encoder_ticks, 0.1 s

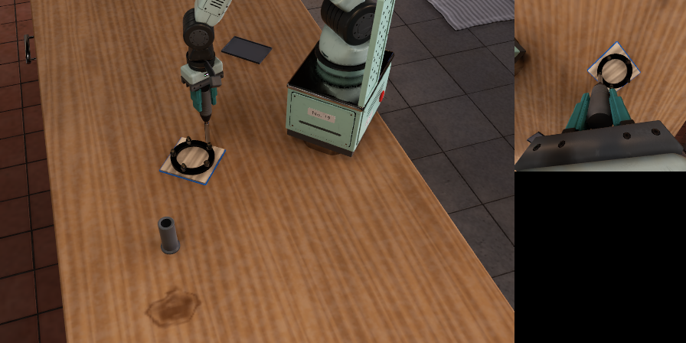R joints -55 28 -13 124 12 28 59, 277 243 954, 0 0 -100, 44 90 0, 34. Camera -339 1163 1928, 30 -59 -75, -89 -45 0
1420,2370,1905,3462,2190,2370,2720,34

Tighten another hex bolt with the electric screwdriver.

1422,2372,1904,3462,2190,2369,2718,0
